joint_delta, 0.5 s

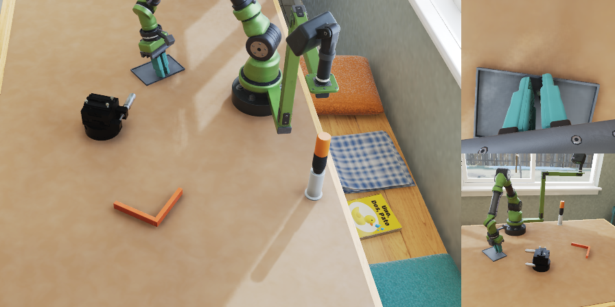R joints 28 31 0 115 -10 58 -6, 289 -139 18, -21 19 -96, 67 74 0, 13. Camera 364 1585 1354, -13 -70 -70, -99 14 4

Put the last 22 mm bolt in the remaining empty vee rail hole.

R500499500500499501500487
